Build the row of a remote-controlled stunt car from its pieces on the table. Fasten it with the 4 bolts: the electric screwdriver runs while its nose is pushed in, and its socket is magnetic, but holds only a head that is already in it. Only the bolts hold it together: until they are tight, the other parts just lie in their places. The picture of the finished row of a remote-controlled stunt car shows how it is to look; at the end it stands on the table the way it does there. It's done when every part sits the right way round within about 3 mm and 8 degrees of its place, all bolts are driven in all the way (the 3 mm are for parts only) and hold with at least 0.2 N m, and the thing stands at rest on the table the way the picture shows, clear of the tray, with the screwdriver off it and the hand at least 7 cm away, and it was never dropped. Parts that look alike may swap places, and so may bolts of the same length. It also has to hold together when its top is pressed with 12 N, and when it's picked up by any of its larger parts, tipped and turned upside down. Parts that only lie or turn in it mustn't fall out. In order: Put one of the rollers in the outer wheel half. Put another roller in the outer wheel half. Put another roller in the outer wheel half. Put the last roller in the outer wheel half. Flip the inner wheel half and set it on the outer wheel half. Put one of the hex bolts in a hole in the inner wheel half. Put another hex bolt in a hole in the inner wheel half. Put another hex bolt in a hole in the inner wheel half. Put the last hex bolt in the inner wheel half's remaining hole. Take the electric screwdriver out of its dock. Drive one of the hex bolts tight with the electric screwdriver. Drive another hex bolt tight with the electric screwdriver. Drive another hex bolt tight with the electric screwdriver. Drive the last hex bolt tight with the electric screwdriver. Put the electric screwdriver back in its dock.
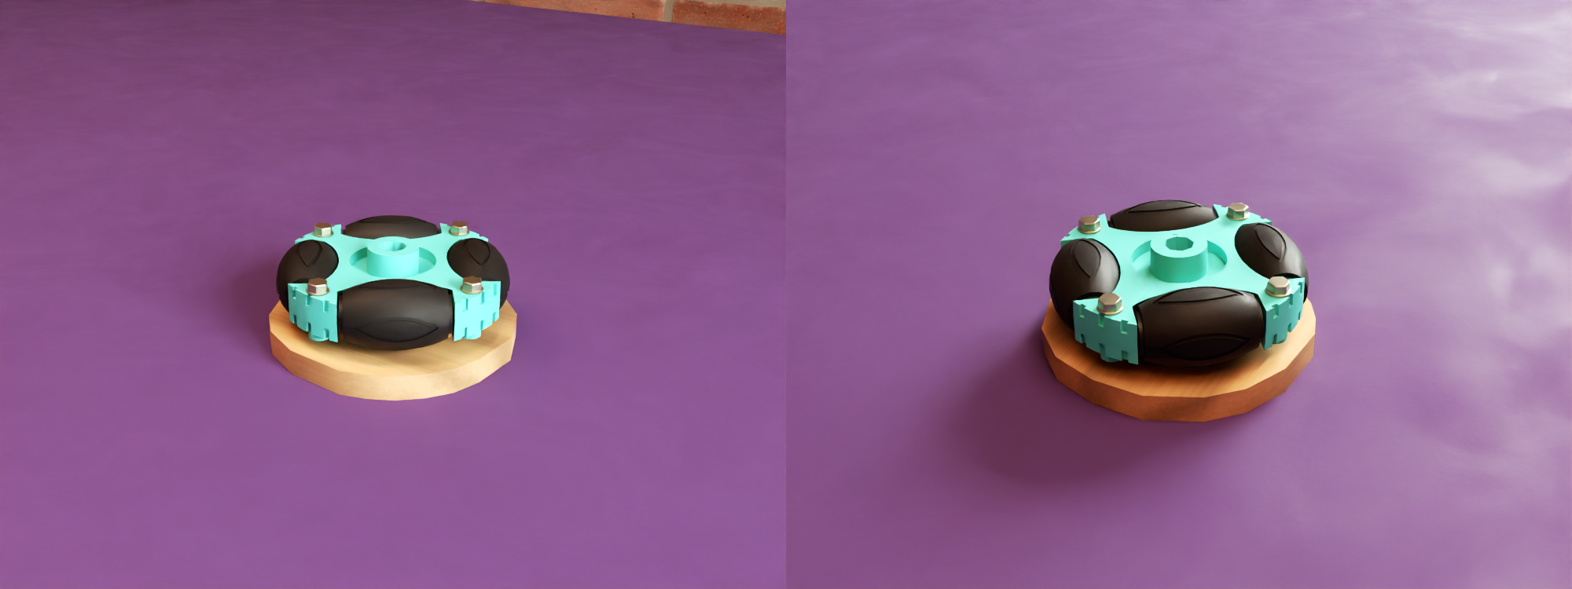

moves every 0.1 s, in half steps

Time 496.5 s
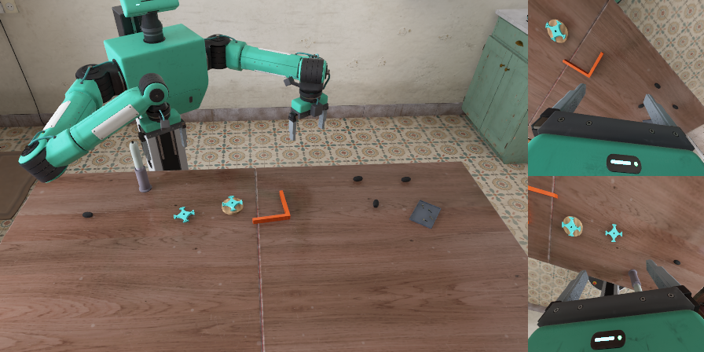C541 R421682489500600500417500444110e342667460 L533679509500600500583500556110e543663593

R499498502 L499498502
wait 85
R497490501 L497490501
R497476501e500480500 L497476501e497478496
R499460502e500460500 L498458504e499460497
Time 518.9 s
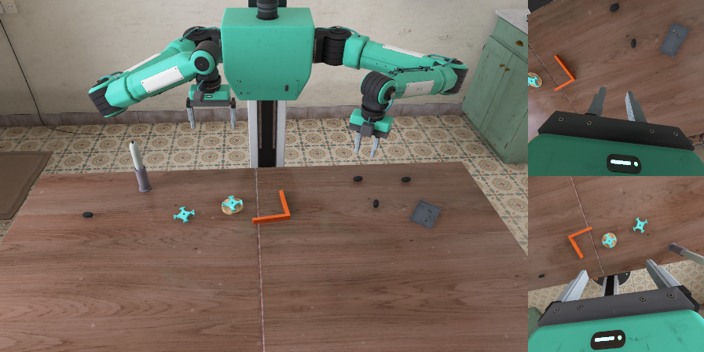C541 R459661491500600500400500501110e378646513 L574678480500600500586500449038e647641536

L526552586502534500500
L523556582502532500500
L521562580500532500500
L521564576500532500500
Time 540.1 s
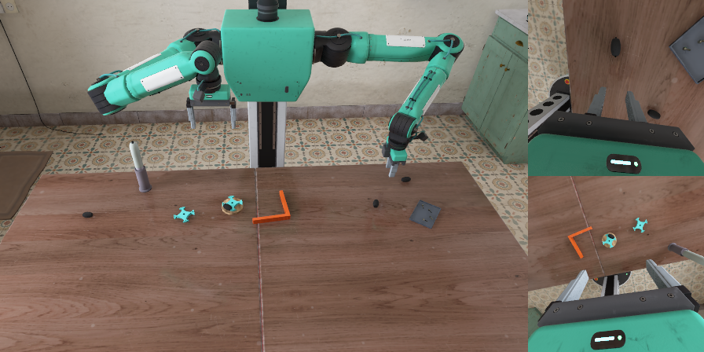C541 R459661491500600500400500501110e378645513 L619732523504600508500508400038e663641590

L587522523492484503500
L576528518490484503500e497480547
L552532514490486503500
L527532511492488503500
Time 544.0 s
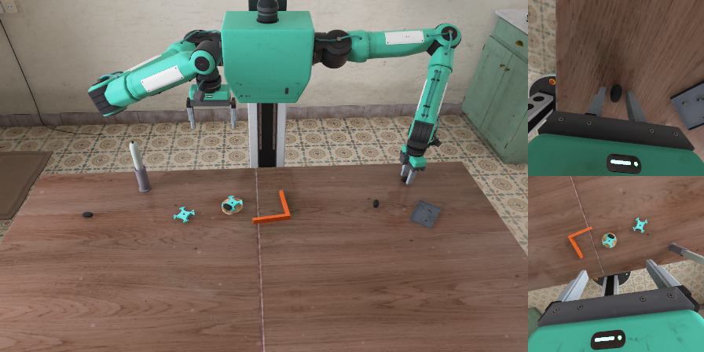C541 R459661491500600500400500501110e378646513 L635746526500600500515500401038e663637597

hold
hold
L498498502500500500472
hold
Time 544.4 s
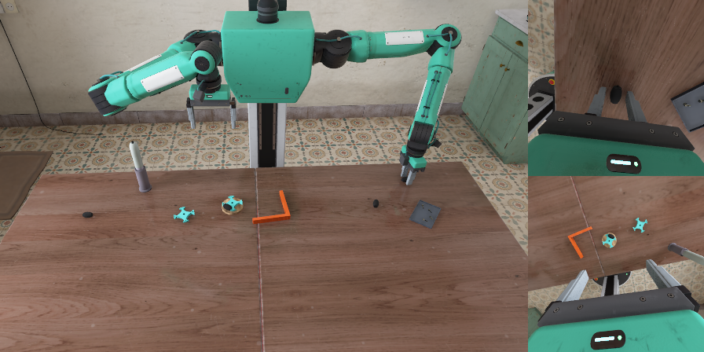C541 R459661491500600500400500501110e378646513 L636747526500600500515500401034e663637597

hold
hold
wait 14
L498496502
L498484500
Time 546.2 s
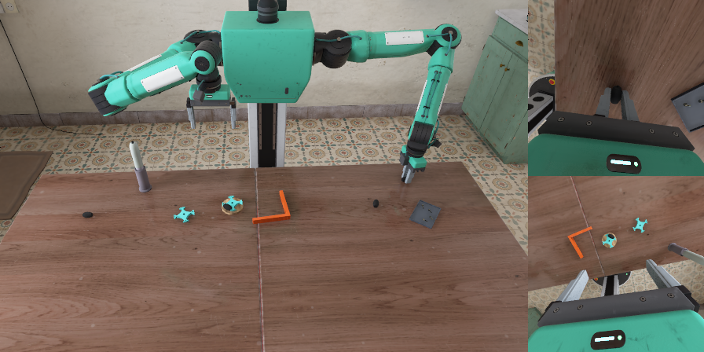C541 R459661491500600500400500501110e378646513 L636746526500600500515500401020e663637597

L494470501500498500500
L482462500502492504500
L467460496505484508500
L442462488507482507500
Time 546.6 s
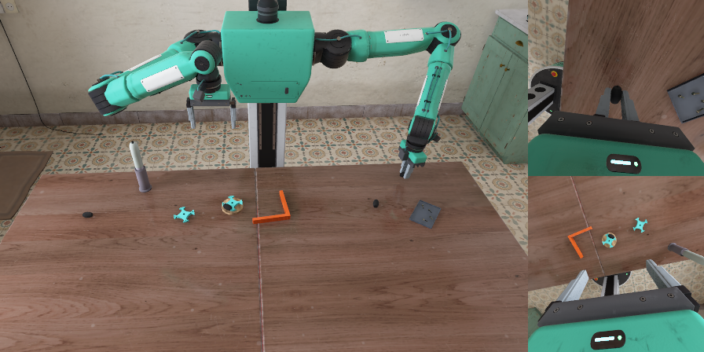C541 R459661492500600500400500501110e378646513 L631739526496600502522503403020e663636599

L419464481507482507500
L405470480507484507500
L399474479507484507500
L399478477505486506500
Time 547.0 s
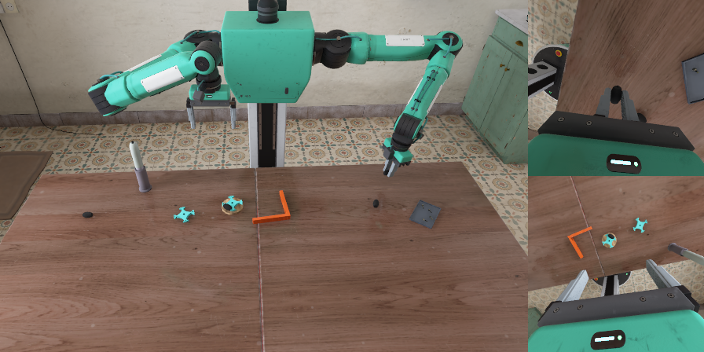C541 R459661491500600500400500501110e378646513 L614734522492599506532508406020e663641591

L401482477505488506500
L401484479505488506500
L399484481505488506500
L395486481505490506500e483542415
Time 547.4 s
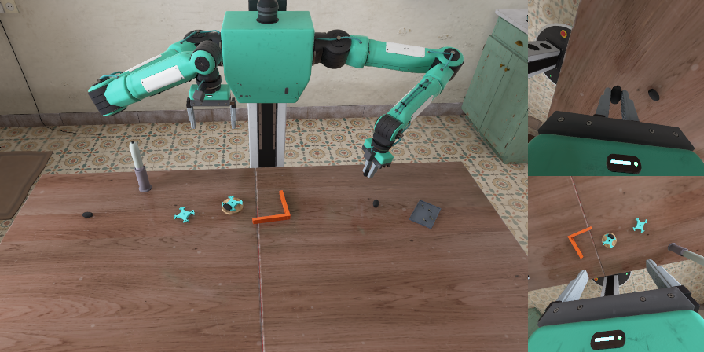C541 R459661491500600500400500501110e378646513 L591730516487599509541513410020e662650577

L393488482504490504500
L393488476504490504500
L392490474504490504500
L397492475505490506500
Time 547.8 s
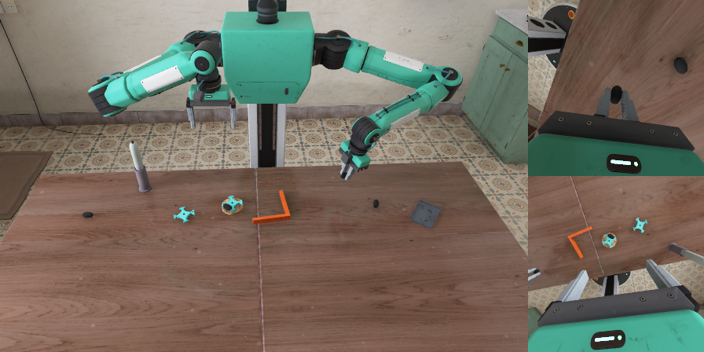C541 R459661491500600500400500501110e378646513 L571728512485598511546517413020e656659557

L399492479505490506500
L399494481504492504500
L401496481504492504500
L401496479504490504500
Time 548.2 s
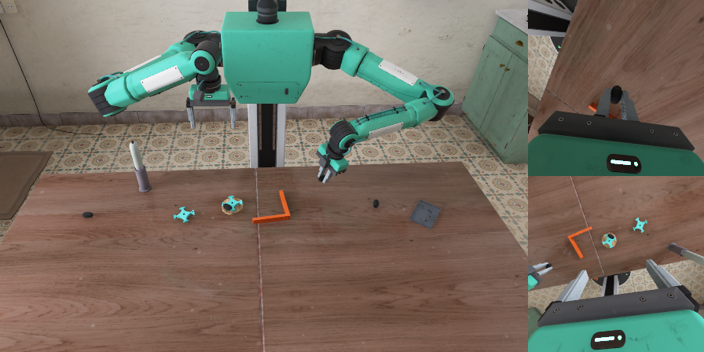C541 R459661491500600500400500501110e378646513 L548727506481597514552522418020e645668539

L399496477504490504500e429528421
L397498475504490504500
L397500477504490504500
L395504477504490504500
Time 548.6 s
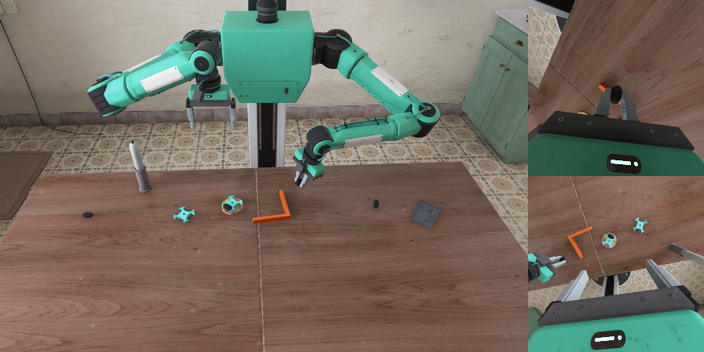C541 R459661491500600500400500501110e378646513 L526728501478596516558527423020e629674523

L397502477504490504500
L403502481504490504500
L405502482505490506500e422518454
L401504481505488506500
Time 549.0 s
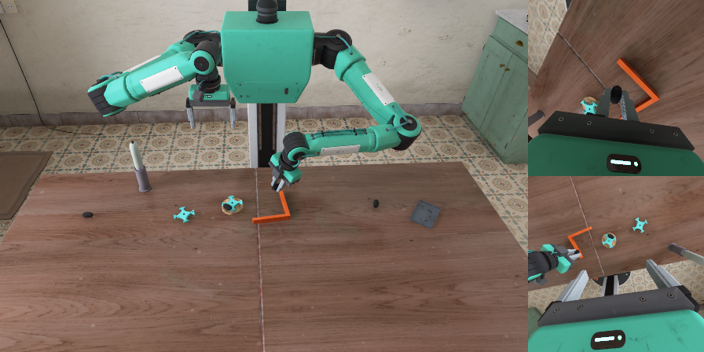C541 R459661492500600500400500501110e378646513 L505729496474595518562531428020e612679512

L397506479507488505500
L401508481508486503500
L403512483508486503500
L410520484509484505500
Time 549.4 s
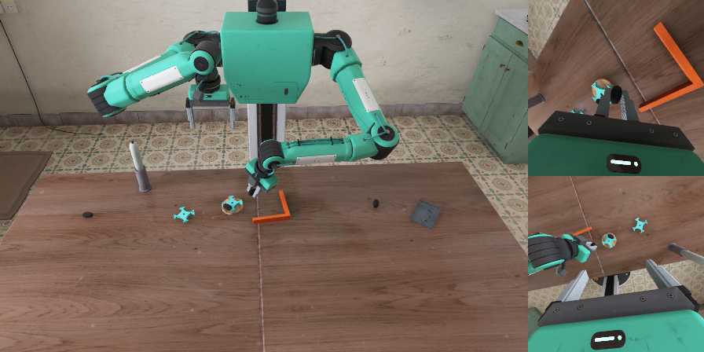C541 R459661491500600500400500501110e378646513 L484731492470593522568537437020e593683505

L416528485511482507500
L440534488511482507500
L467538494509486505500e473520507
L488534497504490504500
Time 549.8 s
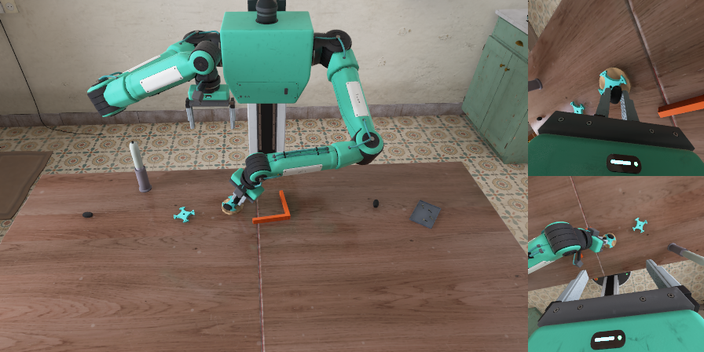C541 R459661491500600500400500501110e378646513 L473739490464590525573544448020e581689505

L500524500
L504514502
hold
hold
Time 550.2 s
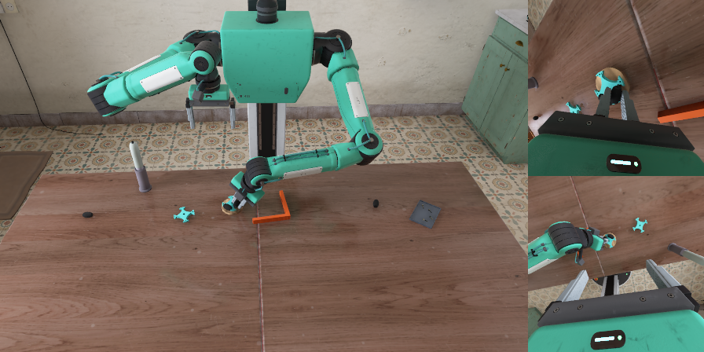C541 R459661491500600500400500501110e378646513 L473741490464590525574544449020e581690506

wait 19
L502500500
L504502500
L502504500
L502504500
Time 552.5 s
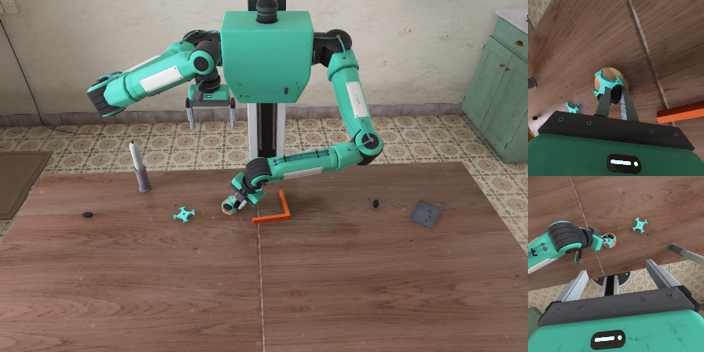C541 R459661491500600500400500501110e378646513 L473742489464590525574544449020e581691506

L500502502
L502502504
hold
L502502504
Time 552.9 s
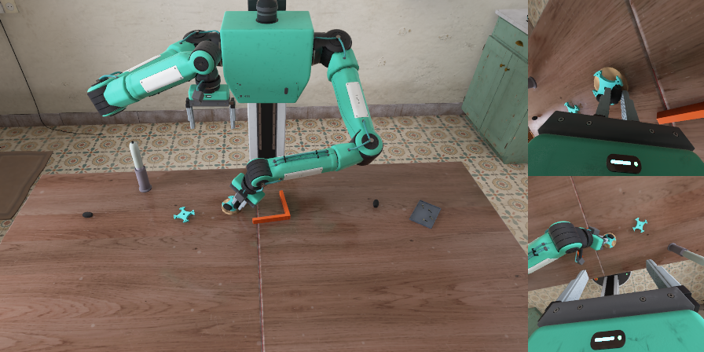C541 R459661491500600500400500501110e378646513 L473742489463590524574544449020e582691506

L502504502
hold
L502506502
L500508500
L500510500
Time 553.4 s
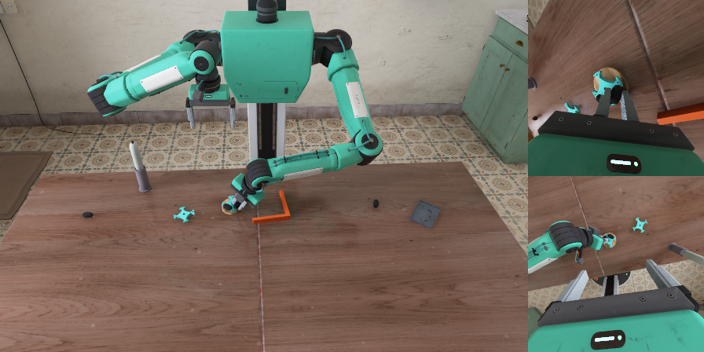C541 R459661492500600500400500501110e378646513 L473743489463590525573544448020e581691507

L500508500500500498500
hold
hold
hold
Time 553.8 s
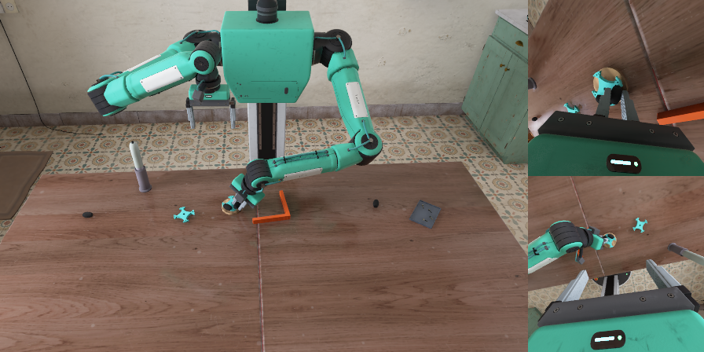C541 R459661492500600500400500501110e378646513 L473743489463590525573544448020e581691507

hold
hold
hold
hold
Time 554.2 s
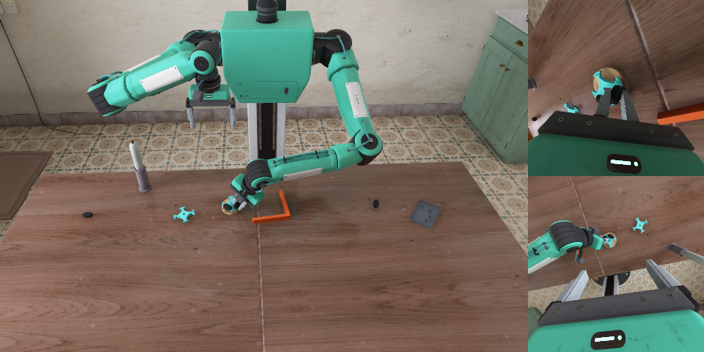C541 R459661492500600500400500501110e378646513 L473743489464590525573544448020e581691506

hold
hold
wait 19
L500504502500502498500
L500498504500506498500
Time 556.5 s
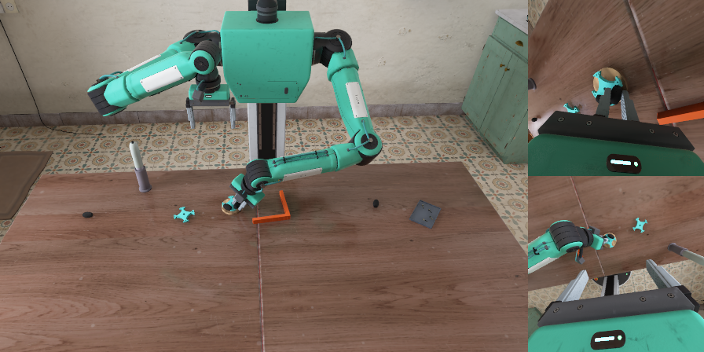C541 R459661491500600500400500501110e378646513 L473743489464590525573544448020e581691506

L502494504500508500500
hold
L502496504
L502500502
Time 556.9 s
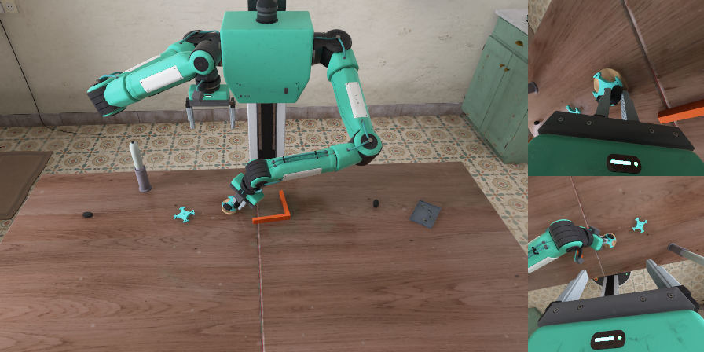C541 R459661491500600500400500501110e378646513 L474743490465590527571544446020e581691506

hold
L502502500
hold
L502500504
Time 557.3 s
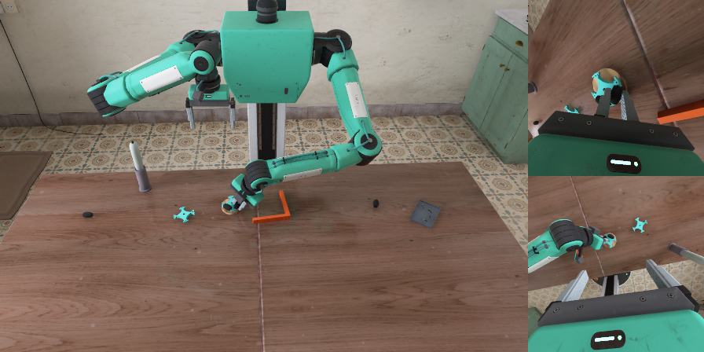C541 R459661491500600500400500501110e378646513 L474743489465590527571544446020e581691506

L502500504
hold
L500502500
L502502500
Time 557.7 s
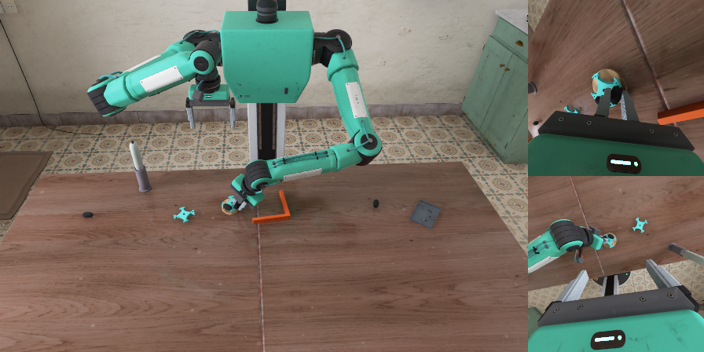C541 R459661492500600500400500501110e378646513 L474743490465590527571544446020e581691506

L502502500
hold
hold
hold
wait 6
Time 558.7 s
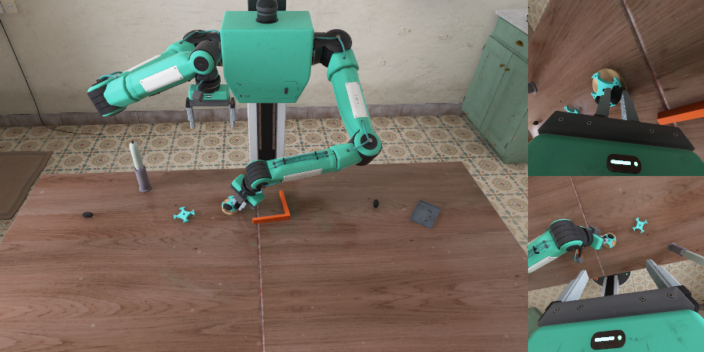C541 R459661491500600500400500501110e378646513 L474743489465590527571544446020e581691506

hold
hold
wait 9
L502498502498502500500
hold
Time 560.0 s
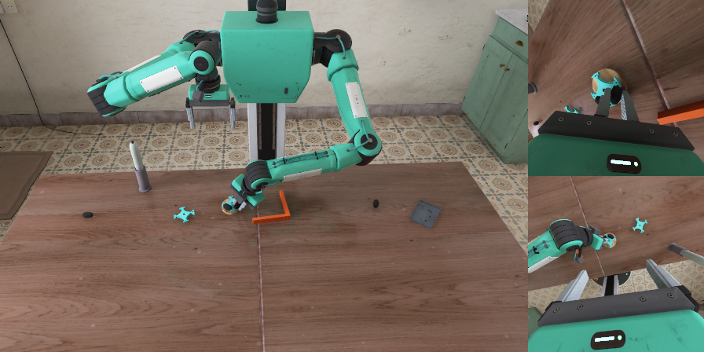C541 R459661491500600500400500501110e378646513 L474743489465590527571544445020e581691506

L500498500
hold
L502500500
L502502502
L502504502
hold
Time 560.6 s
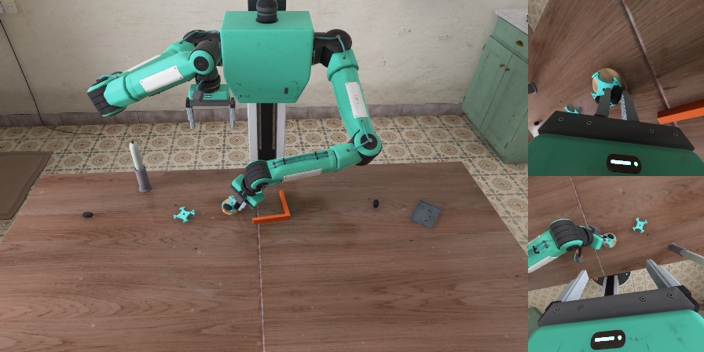C541 R459661492500600500400500501110e378646513 L474743489465590527571544445020e581691506

hold
hold
L502504502
hold
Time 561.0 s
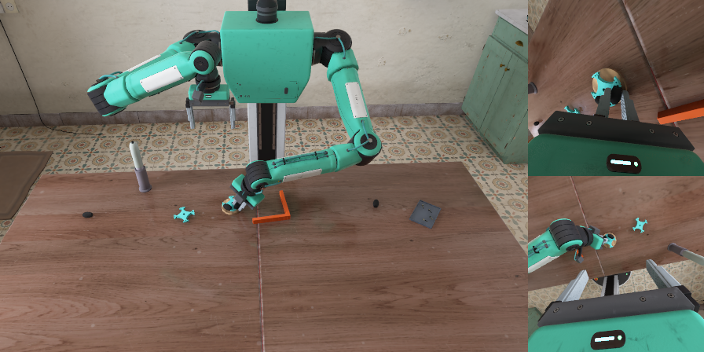C541 R459661491500600500400500501110e378646513 L474744489465590527571544445020e580691506

hold
hold
hold
hold
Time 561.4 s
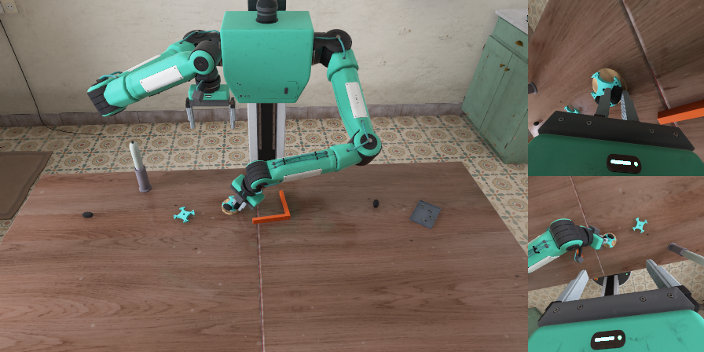C541 R459661491500600500400500501110e378646513 L474744489465590527571544445020e580691506

hold
hold
hold
hold
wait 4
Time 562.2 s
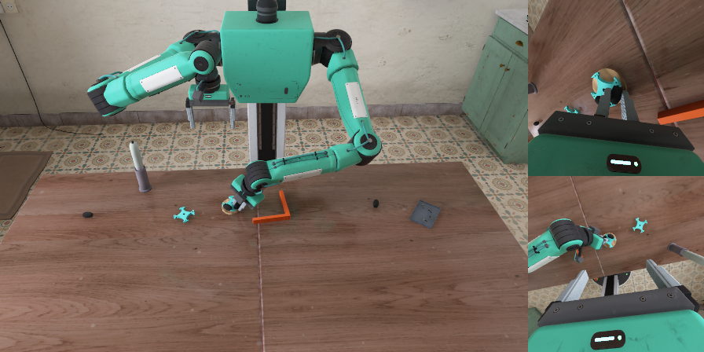C541 R459661491500600500400500501110e378646513 L474744489465590527571544445020e580691506

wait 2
L502502502500502498515
L502502502500502498511
L502502502
hold
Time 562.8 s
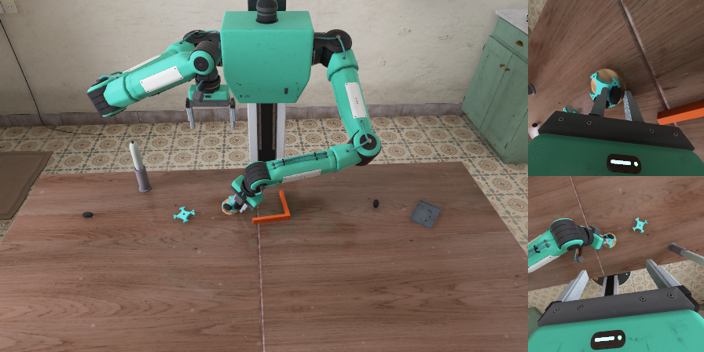C541 R459661491500600500400500501110e378646513 L474744489466590527571544445031e580691506

hold
hold
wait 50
L502496500
L506486499
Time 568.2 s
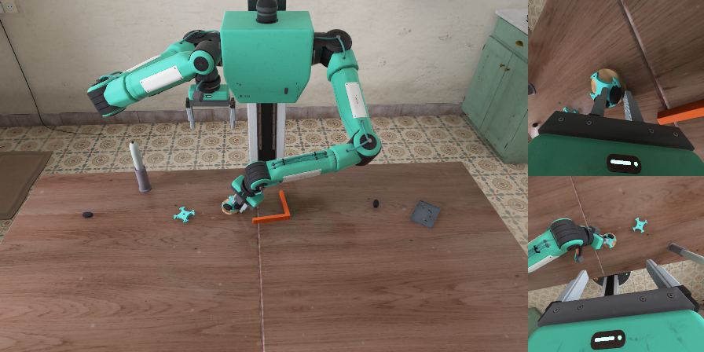C541 R459661491500600500400500501110e378646513 L474744489466590527571544444031e580691506

L514474496498498500500
L524466495498496496500
L534462496497492492500
L554460500497490488500
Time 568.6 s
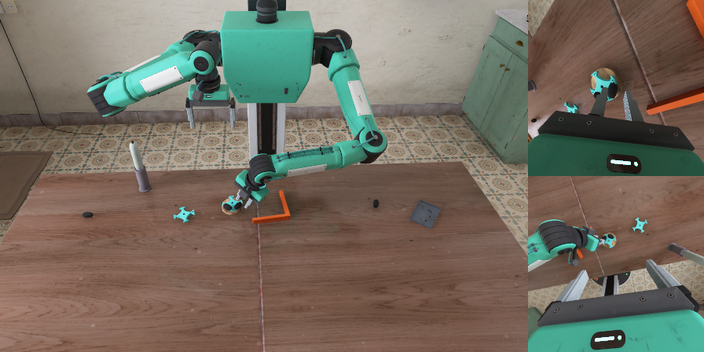C541 R459661491500600500400500501110e378646513 L478738488467591525574541446031e584688505

L573464502497490488507
L587470502497490490500
L593474502497490490500e574470512
L597478505499492490500
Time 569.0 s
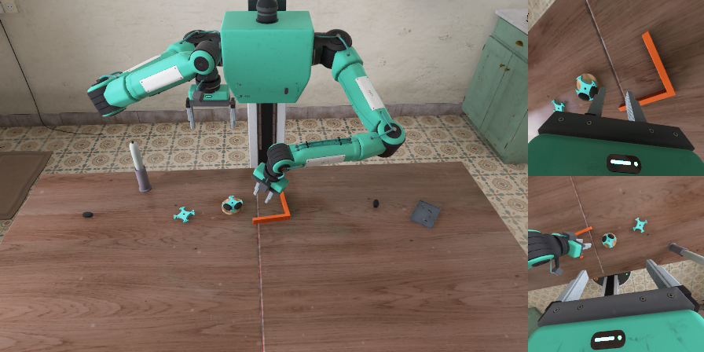C541 R459661491500600500400500501110e378646513 L497731488474594519581533451038e598682507

L599484507499494490500
L603488507497494492500
L603490505497492492500
L603490505497492492500
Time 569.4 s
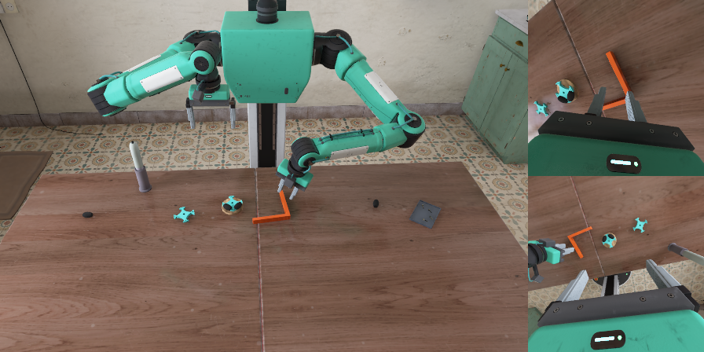C541 R459661491500600500400500501110e378646513 L519729489478596516585527455038e615678514

L601490505497494492500
L595492508499494492500e567472543
L592494510499494492500
L592496510497494492500
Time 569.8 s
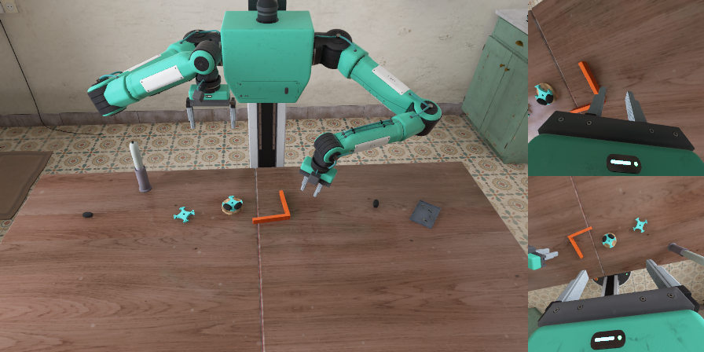C541 R459661491500600500400500501110e378646513 L539727490482597514588522459038e630672524

L593502508497494492500
L595504508497492494500
L597506507497492494500
L597506507497494492500
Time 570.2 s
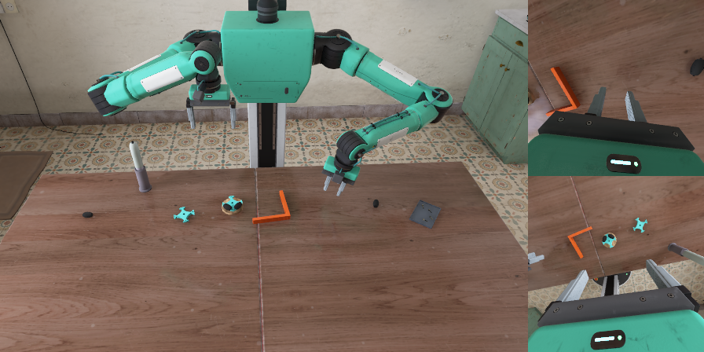C541 R459661491500600500400500501110e378646513 L559729492486598511591517463038e642668536

L597508507495494492500
L598508509495492492500
L600510509495490491500e539470560
L597514507495490491500
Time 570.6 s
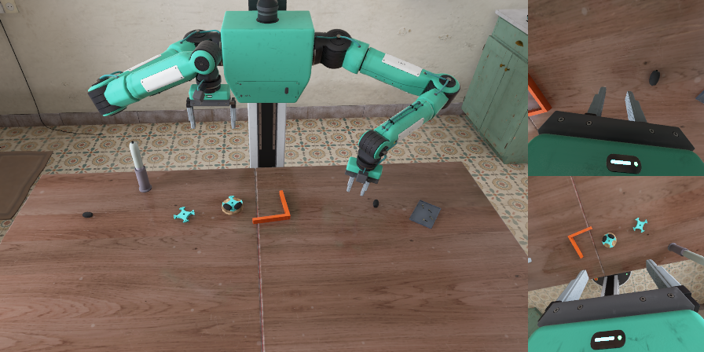C541 R459661492500600500400500501110e378646513 L580731493491599507594511468038e652663550

L595520506495490491500
L589530506495490491500
L575536506493488489500
L549538505493490491500
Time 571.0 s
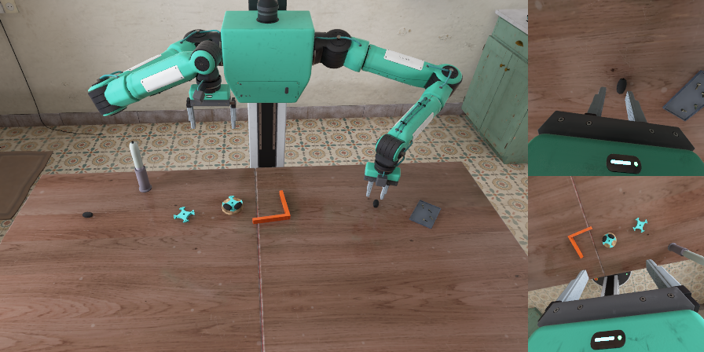C541 R459661491500600500400500501110e378646513 L597738494498600502597503476038e657659561

L524532501495492492500
L508518499
L502504500
hold
